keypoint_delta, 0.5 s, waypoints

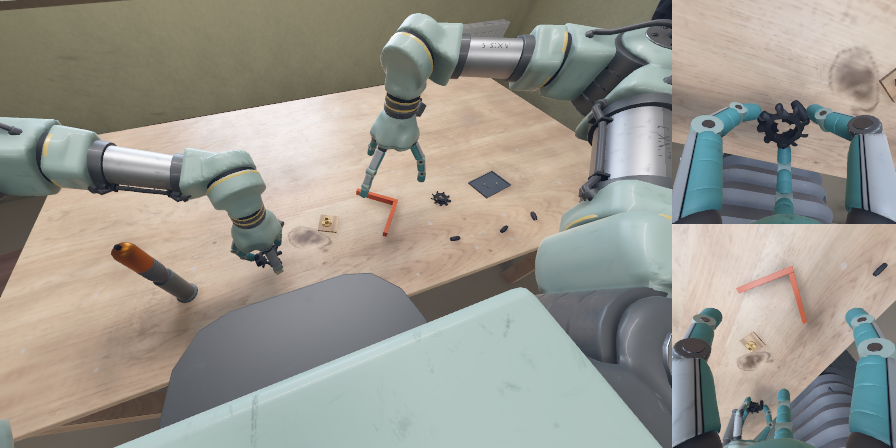R 116 385 417, 0 100 0, 33 0 -94, 142, tips 0 -82 147, 71 41 147, -71 41 147. L -155 489 255, -1 100 0, 40 0 92, 59, tips 0 37 146, 33 -19 147, -33 -19 147. Base. Camera 1332, 0 82 57, 100 0 0

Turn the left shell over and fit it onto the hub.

R501501501i500500500 L502500501493500485505500512t500490498i487507496m513507496 B500419500
